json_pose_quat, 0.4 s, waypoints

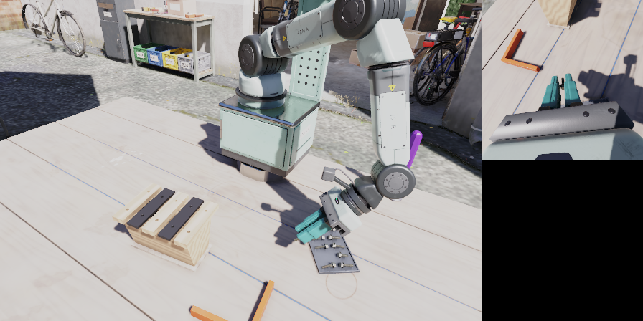R 311 272 87, 41 -59 -70, -82 -57 0, 14. Camera 817 419 596, -72 -45 -53, -55 84 2
{"arm": {"position": [0.311, 0.272, 0.087], "rotation": [0.180, 0.817, -0.426, 0.343], "gripper": 0.014}}

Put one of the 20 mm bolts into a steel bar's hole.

{"arm": {"position": [0.383, 0.179, 0.138], "rotation": [0.100, 0.832, -0.524, 0.153], "gripper": 0.000}}
